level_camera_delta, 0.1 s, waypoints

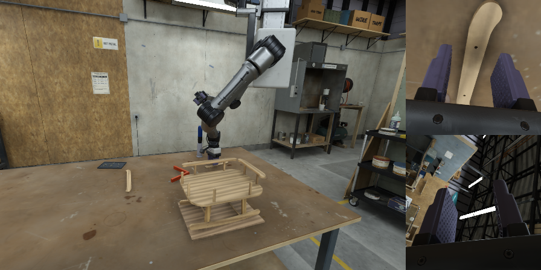R -19 84 1232, -11 0 -99, 70 -71 -8, 42. L 80 482 1165, 0 100 -1, -52 1 85, 45. Base. Camera 519, 1 25 97, 100 -3 0

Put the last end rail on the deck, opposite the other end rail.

R500500500500500500500 L510514508500499500500 B500500500
